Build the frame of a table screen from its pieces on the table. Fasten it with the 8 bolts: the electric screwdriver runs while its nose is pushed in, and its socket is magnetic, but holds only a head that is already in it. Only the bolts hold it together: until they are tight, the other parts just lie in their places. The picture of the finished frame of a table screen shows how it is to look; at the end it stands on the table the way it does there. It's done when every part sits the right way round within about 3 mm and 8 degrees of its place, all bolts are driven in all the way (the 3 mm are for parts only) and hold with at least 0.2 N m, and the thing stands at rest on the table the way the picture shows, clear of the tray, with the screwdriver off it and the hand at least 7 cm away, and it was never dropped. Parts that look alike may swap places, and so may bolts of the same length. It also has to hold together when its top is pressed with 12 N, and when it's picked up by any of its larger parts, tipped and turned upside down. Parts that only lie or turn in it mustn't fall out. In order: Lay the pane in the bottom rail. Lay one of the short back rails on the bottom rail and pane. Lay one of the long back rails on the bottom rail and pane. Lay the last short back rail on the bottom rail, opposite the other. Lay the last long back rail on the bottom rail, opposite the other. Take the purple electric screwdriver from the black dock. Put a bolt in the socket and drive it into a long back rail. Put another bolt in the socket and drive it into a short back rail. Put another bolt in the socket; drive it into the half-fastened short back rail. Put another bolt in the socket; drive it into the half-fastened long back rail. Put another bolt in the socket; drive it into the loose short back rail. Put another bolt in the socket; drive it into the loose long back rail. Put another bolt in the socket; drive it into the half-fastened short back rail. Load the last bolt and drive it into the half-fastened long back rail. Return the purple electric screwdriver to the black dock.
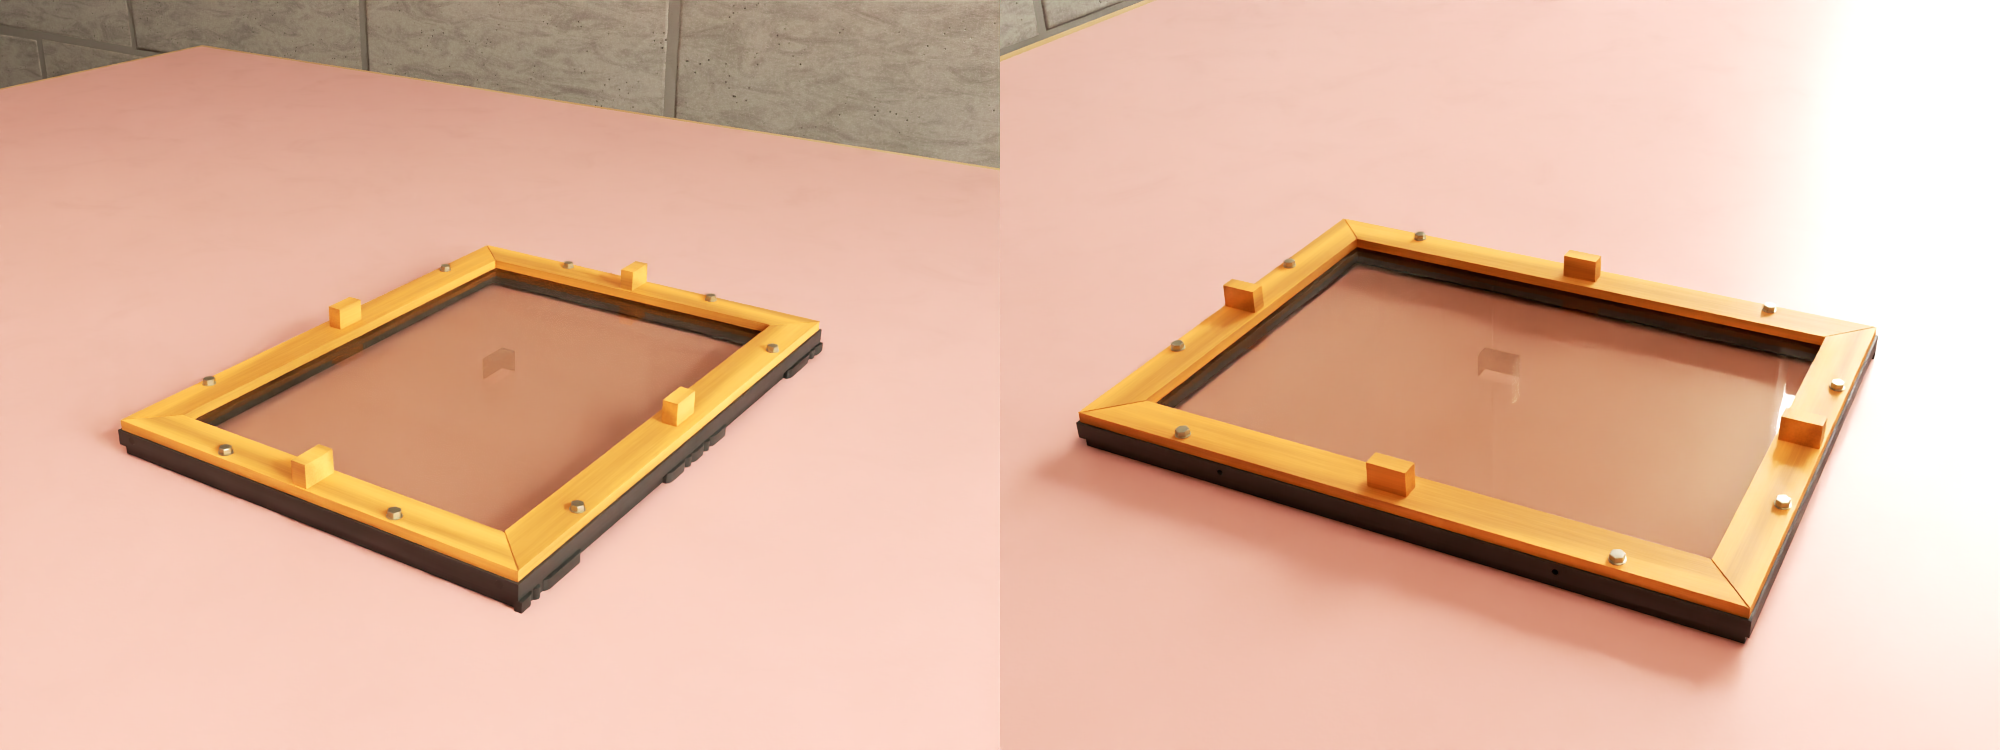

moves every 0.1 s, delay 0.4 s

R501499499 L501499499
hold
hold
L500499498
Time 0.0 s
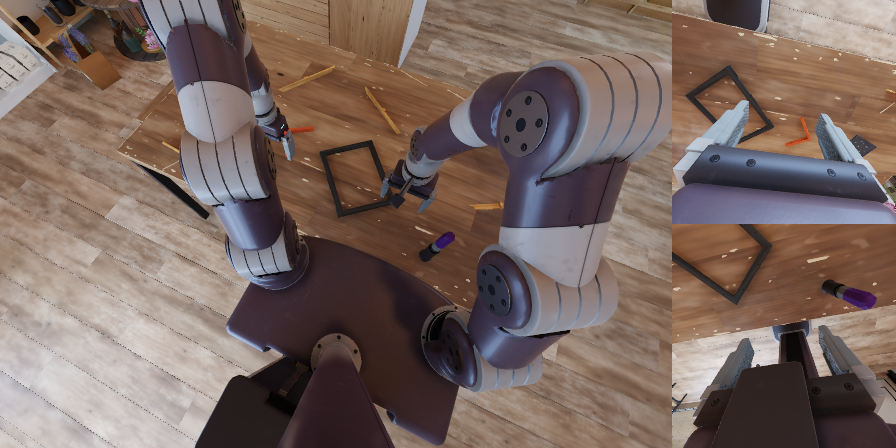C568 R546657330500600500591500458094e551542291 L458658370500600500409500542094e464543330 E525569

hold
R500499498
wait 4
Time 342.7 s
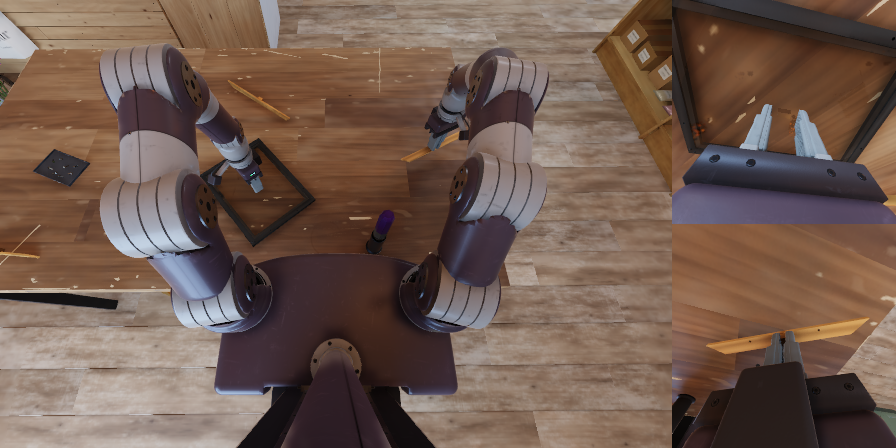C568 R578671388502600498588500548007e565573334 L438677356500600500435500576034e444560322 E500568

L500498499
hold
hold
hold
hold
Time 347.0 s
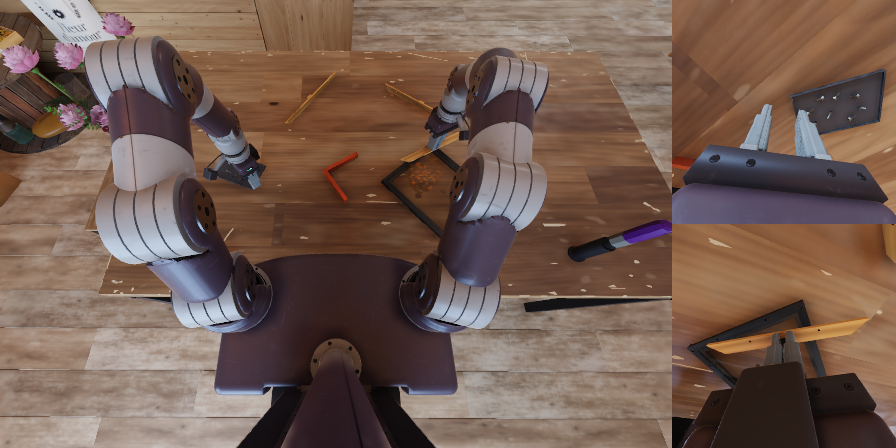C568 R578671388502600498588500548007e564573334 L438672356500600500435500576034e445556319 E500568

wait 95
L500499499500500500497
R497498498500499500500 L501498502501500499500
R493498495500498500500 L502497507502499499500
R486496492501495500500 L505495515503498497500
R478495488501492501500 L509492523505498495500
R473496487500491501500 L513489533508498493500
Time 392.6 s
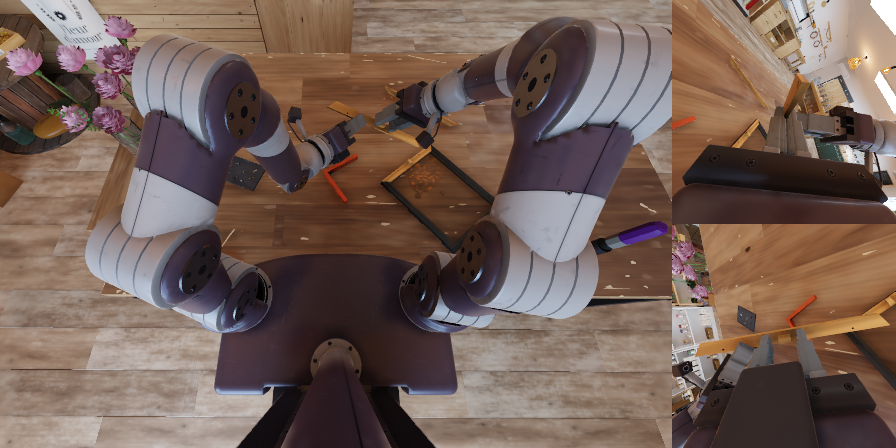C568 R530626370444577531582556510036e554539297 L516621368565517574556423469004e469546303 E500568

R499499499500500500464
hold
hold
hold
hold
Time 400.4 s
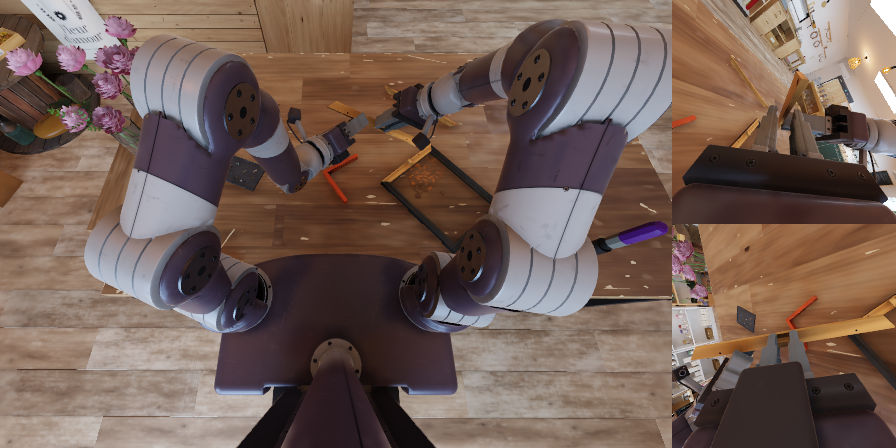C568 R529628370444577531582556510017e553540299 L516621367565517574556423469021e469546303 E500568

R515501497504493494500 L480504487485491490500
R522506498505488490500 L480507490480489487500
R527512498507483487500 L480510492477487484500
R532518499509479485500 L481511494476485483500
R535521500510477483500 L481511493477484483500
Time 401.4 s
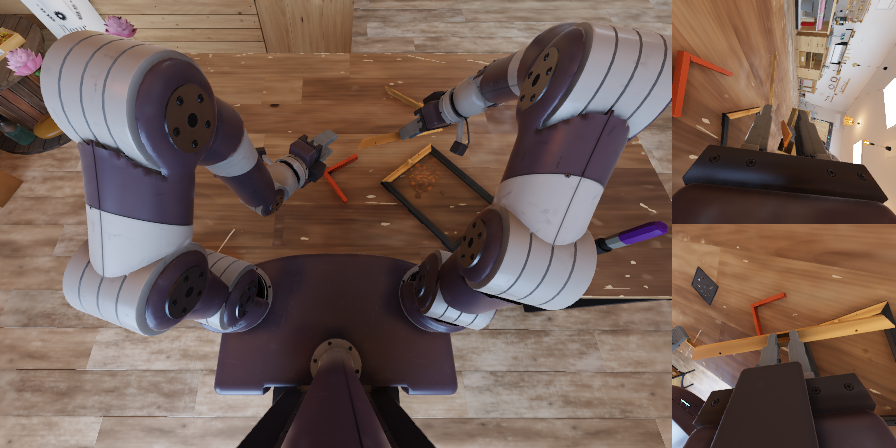C568 R548636369455586525582528551017e558543302 L497626355550536579522407528034e462539293 E500568

R535520498505472486500 L482509492482480483500
R535520498504471486500 L482510491482479483500e496497488
R534520499503471487500 L483510492483479483500
R534520499503471488500 L482510492484478483500
R534519499502470488500 L482509492484477483500
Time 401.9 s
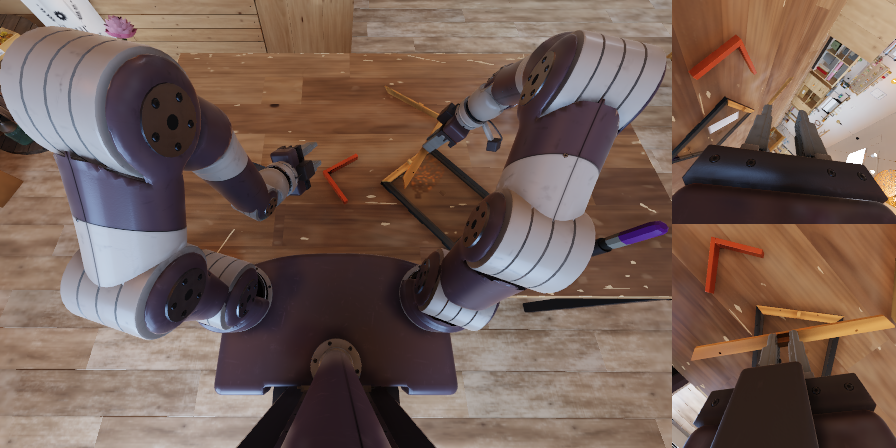C568 R566647369470594516549501587017e564549309 L487632351537551578477424560034e461536289 E500568

R533520499501470488500 L482510492485476484500
R532520500500470489500 L482509492486476484500
R532519500500470490500 L483508492487476484500
R532518499499470491500 L483508492487475484500
R529519499499473492500 L482509492487474485500
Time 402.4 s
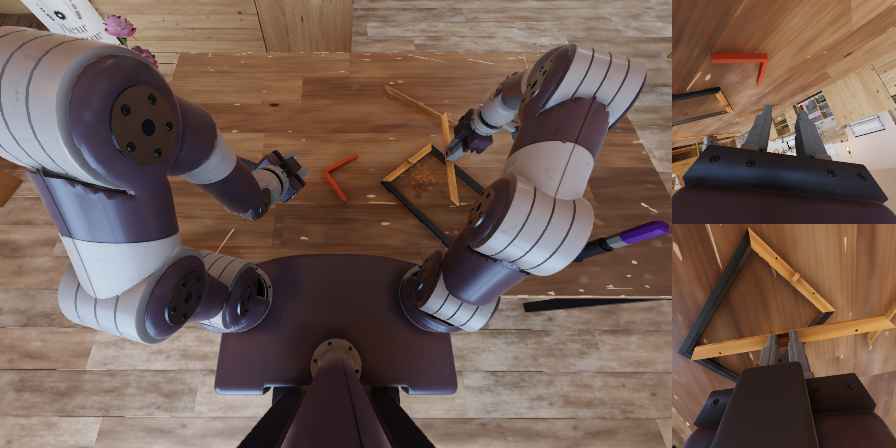C568 R584657369484598508496491600017e570556315 L478637347524564573431458560034e459534285 E500568

R524519500499478493500 L482509491488474485500
R516518500499485495500 L482509491488474486500e497501496
R509515499500490497500 L482509491488474487500
R504511499 L480510490487474489500
R501506499 L478511488484476491500
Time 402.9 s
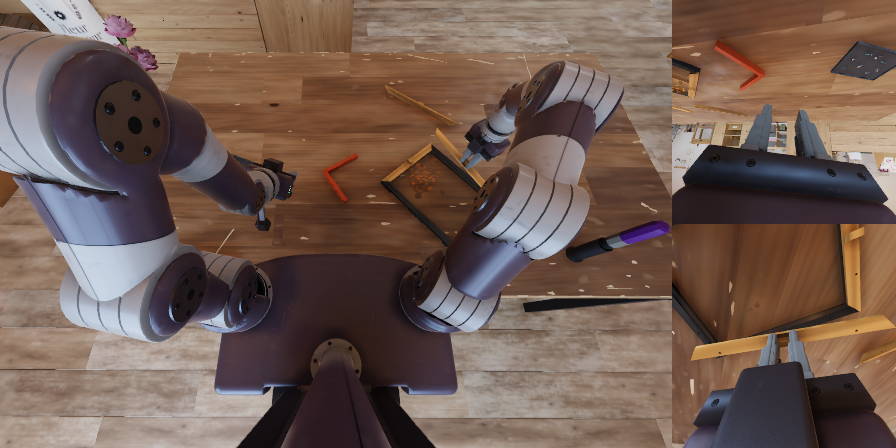C568 R600668369496600501445497584017e577565321 L469642343513575565404494526034e457533284 E500568

R499503499 L476514485480479494500
L475514485479483497500
L481510489484489499500e495499519
L487506492489494500500
L490504493492496500500e496497517
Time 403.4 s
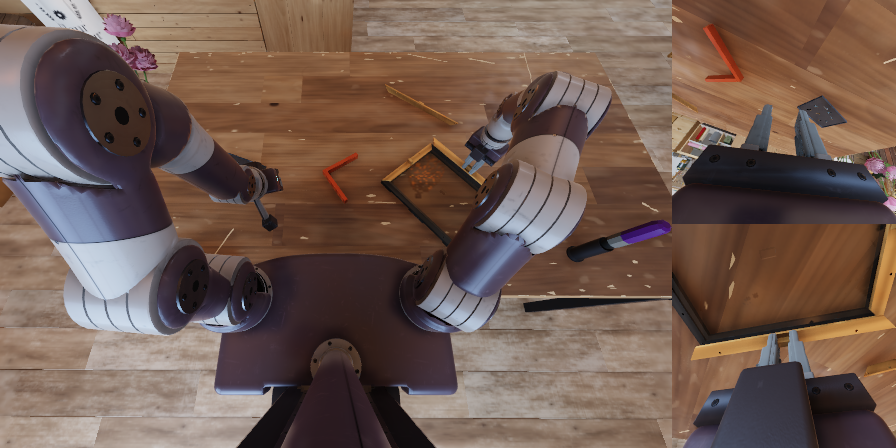C568 R604674369500600500435500576017e579571323 L459647338504588547404516478034e455532284 E500568

L489503494493496500500
L489503495493496501500
L492503495493496499500e496502507
L493502494493496498500
L491504492491493498500
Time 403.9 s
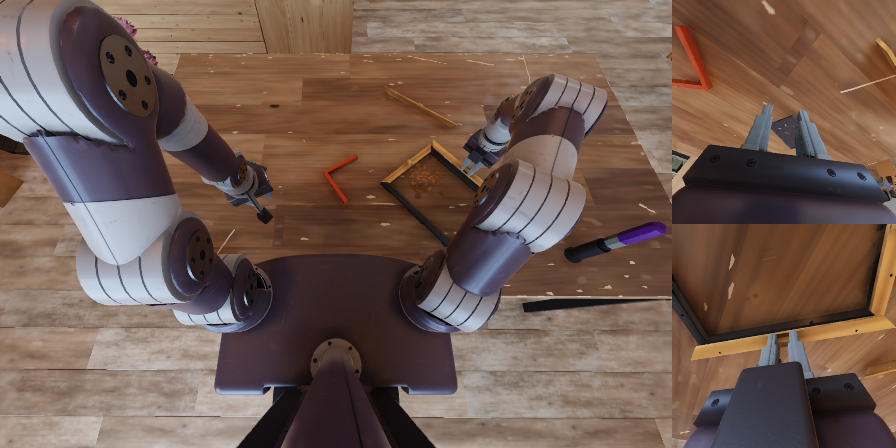C568 R604676369500600500435500576017e579573323 L451654332499597524410510459034e453534293 E500568

L483509488486486499500e491509514
L478511486483480499500
L478511487486474500500e487514513
L480509488490471502500
L481508488492469504500
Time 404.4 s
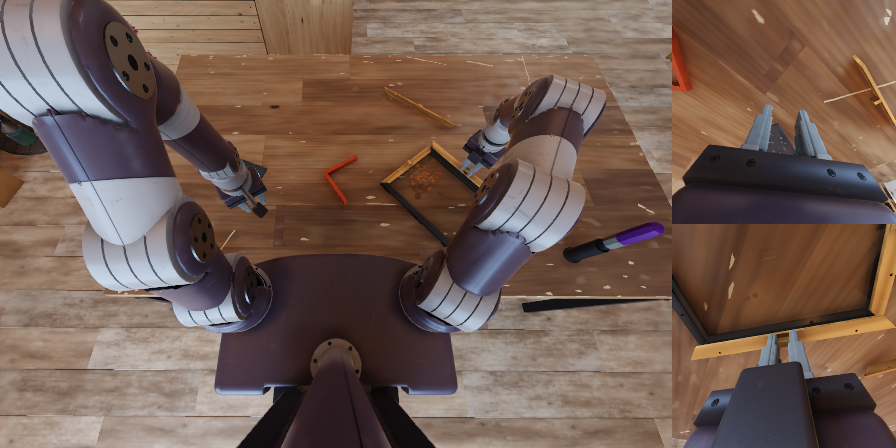C568 R604677369500600500435500576017e579573324 L447657329500600509415504448034e450534298 E500568

L482507490494468505500
L483508491495468506500
L483508491495469506500
L483508492495469507500
L483508491495468508500
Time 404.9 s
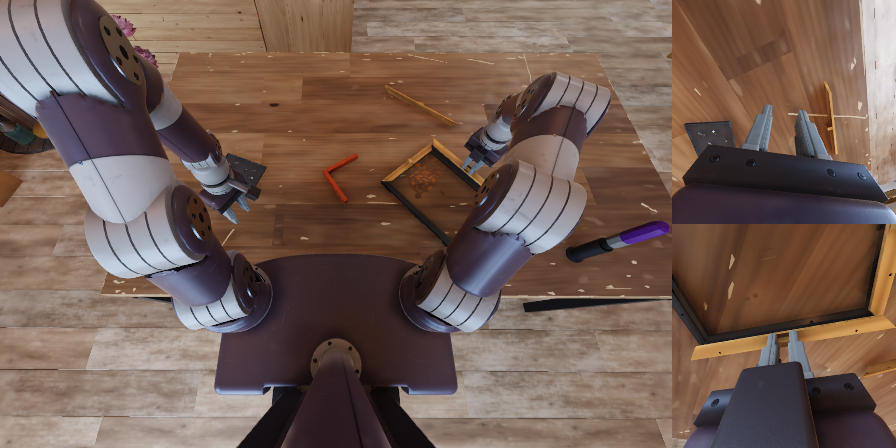C568 R604674369500600500435500576017e579571323 L436660323500599487451489413034e444538305 E500568

L483508491496469509500
L483508490495469509500
L483508490495469509500
L482508491495470510500
L483507491495470511500
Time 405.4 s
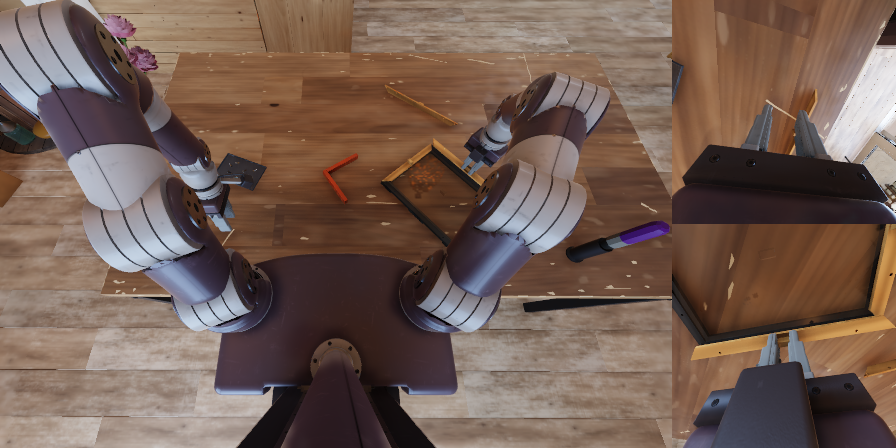C568 R604675369500600500435500576017e579571323 L427665318499597477509477403034e437543309 E500568

L483507491495470512500
L483508490496470513500
L483508490496471514500
L482507491495471515500
L483506492495473514500
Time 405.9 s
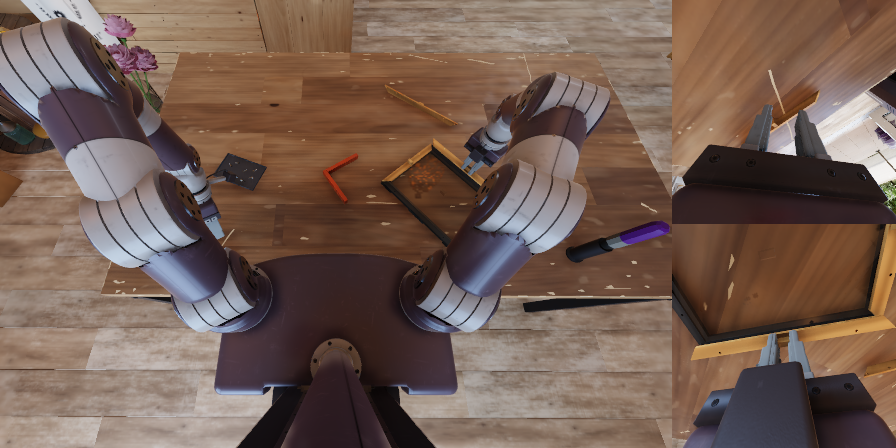C568 R604675369500600500435500576017e579571323 L418669314499594467564475427034e430549313 E500568

L486506493496476513500
L489505495497480511500
L493504496498486508500
L496502498499493505500
L498500498500497502500
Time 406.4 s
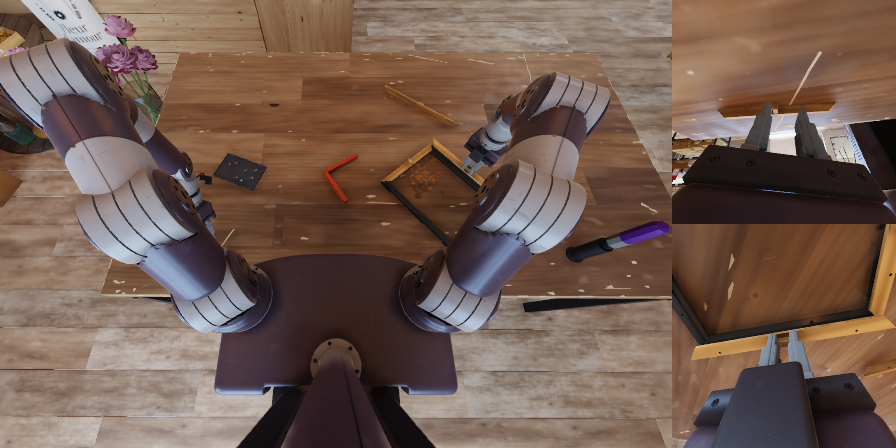C568 R604675369500600500435500576017e579571323 L409674309496590457596491472034e424555315 E500568

hold
hold
hold
hold
hold
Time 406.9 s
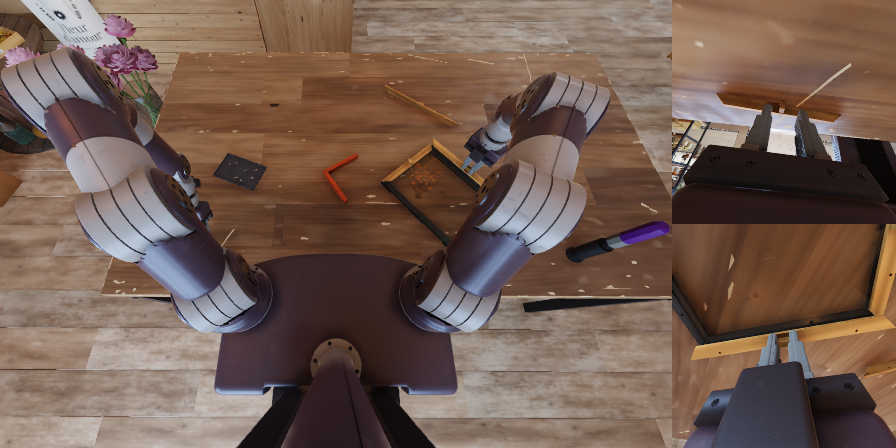C568 R604675369500600500435500576017e579571323 L407675308496588454600500491034e422559316 E500568

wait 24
R500500499
R501502500
R502505500
R502509501
R502511500
R501509500
R500506499
hold
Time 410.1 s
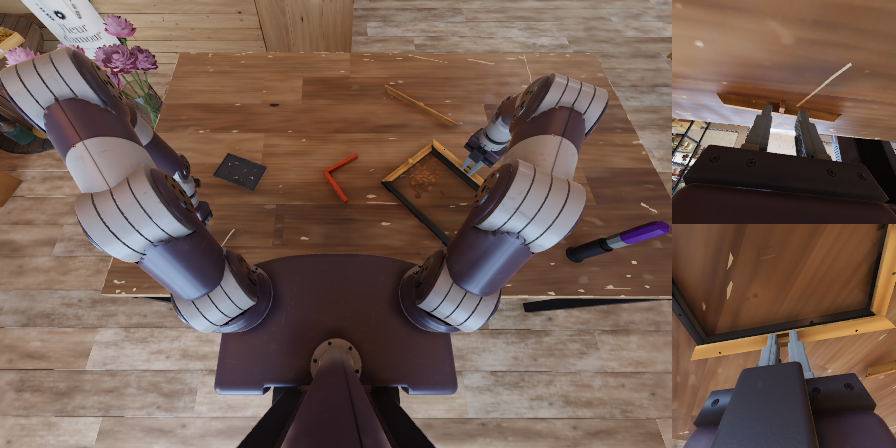C568 R605676369500600500435500576017e580572323 L407675308496589454600500490034e422559316 E500568

R499500498
R499500498
R500501499
R500502499
hold
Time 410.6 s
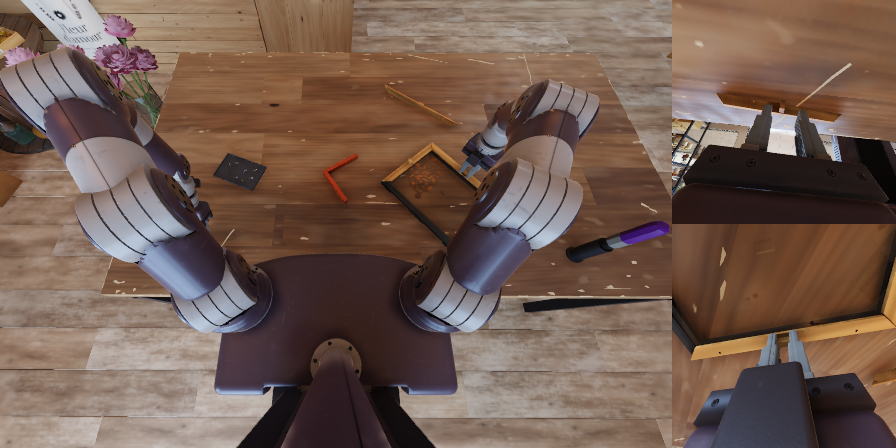C568 R605680370500600500435500576017e581575325 L407675308496589454600500490034e422559316 E500568

R500502499
R501503499
hold
hold
L501499500
hold
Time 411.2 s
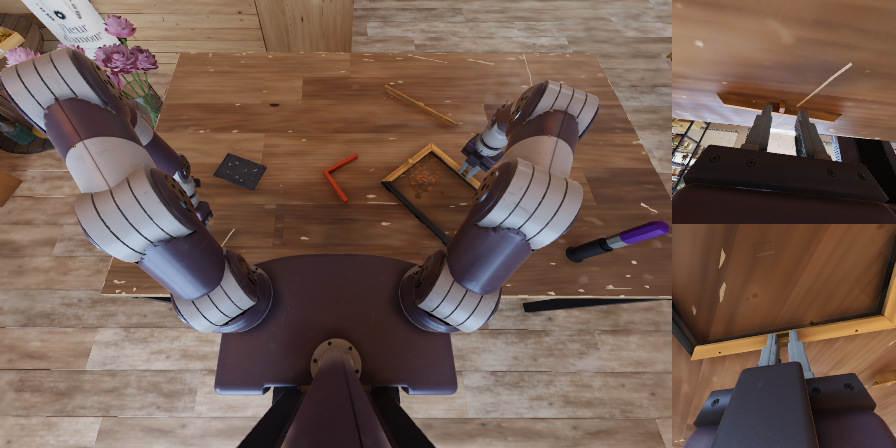C568 R605681370500600501436499577017e581576325 L407675308496589454600500490034e422559316 E500568

hold
hold
hold
hold
hold
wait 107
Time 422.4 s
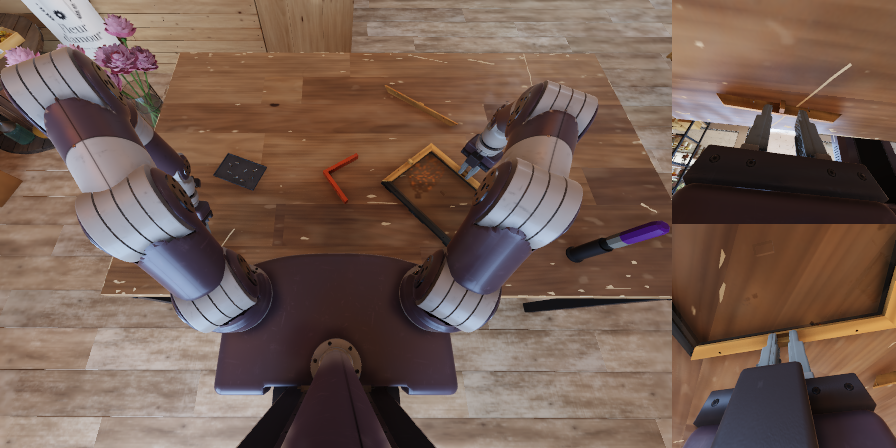C568 R605681369500600500436500576017e581576325 L407675308496589454600500490034e422559316 E500568

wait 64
L500502498
L500505497
L500509495
L500512494
L499512494
L499511495
L500509496500500501500
L500506497
R501501499 L500504497
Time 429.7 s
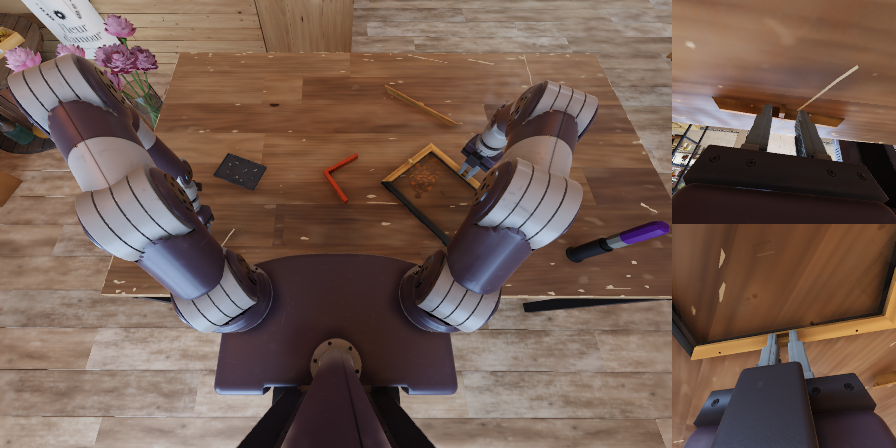C568 R605681369500600500436500576017e581576325 L407679306496588453600500490034e420562317 E500568

L500503498500500500500
hold
hold
L500499499500500500466
hold
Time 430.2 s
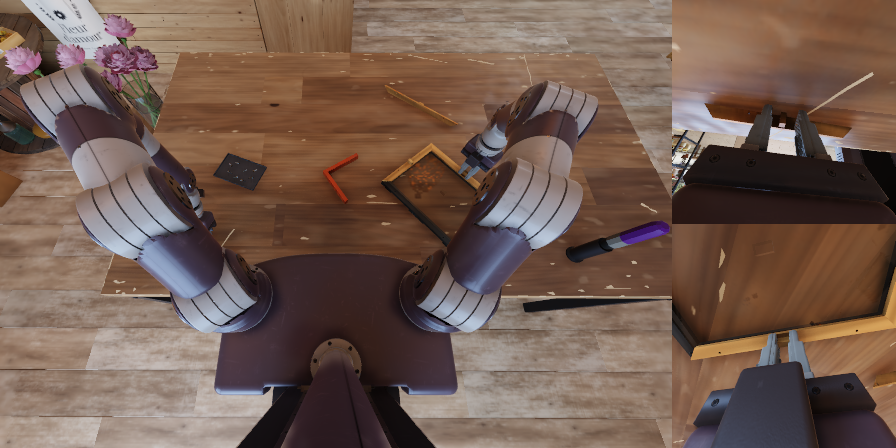C568 R605681369500600500436500576017e581576325 L406684304495588453600500490034e418566318 E500568

hold
hold
hold
hold
hold
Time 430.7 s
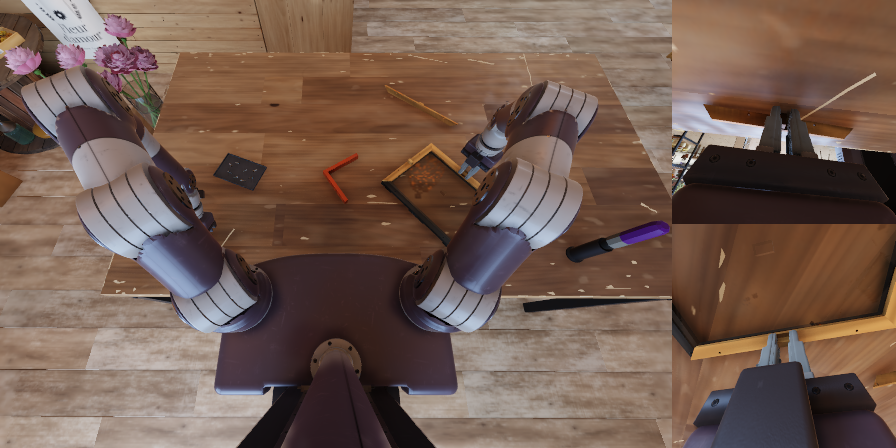C568 R605681369500600500436500576017e581576325 L406684304495588453600500490007e418566318 E500568

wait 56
L501498499
L501495499
L501490499
R501500499 L501484499
R500500499500500500518 L500480499
L500479499
R500500498 L500482499
L500487499
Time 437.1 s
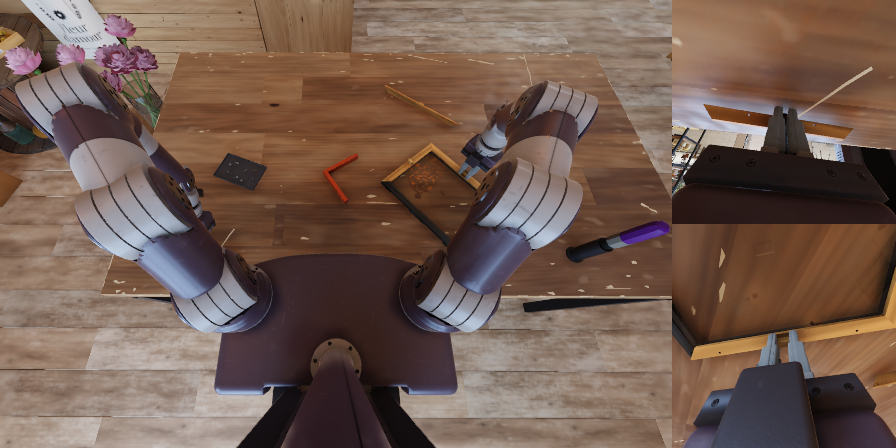C568 R605681369500600500436500576017e581576325 L406681304495588453600500490006e419564317 E500568

R500498499 L499493499
R500497500
R500494499
R500490499
R500486499
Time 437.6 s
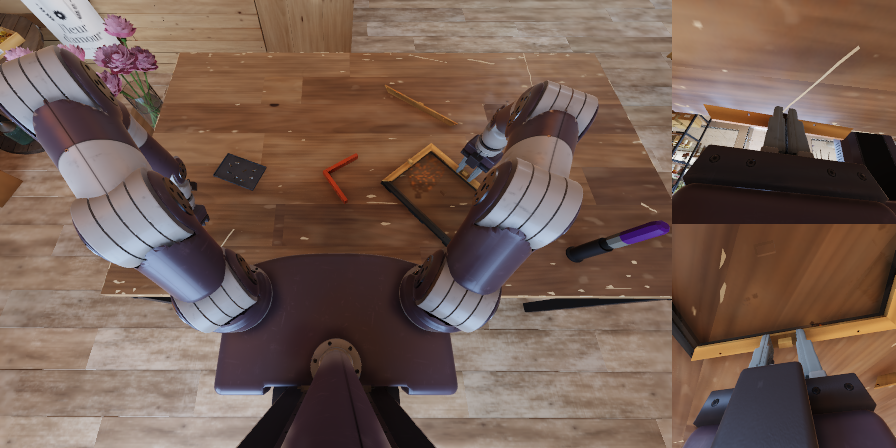C568 R605681369500600500436500576035e581576325 L406673304495588453600500490006e421556313 E500568

R499483499
R499484499
R499489499
R500493500
hold
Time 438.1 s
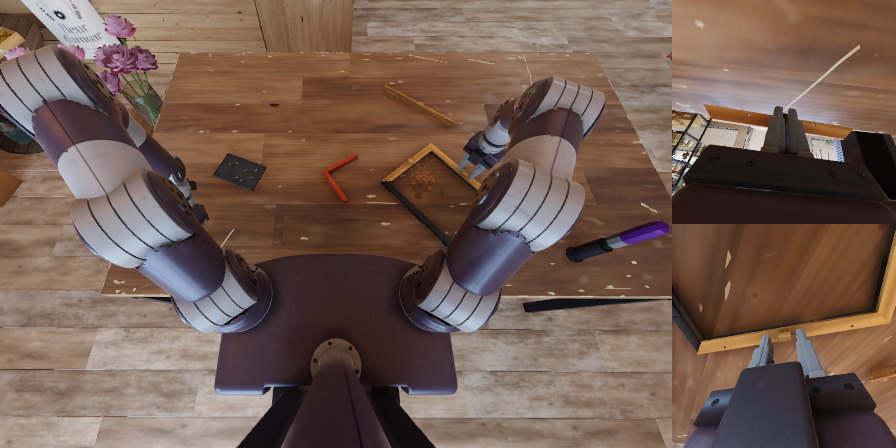C568 R605677369500600500436500576035e580573324 L406672304495588453600500490006e422556313 E500568

hold
hold
hold
hold
hold
B500499500
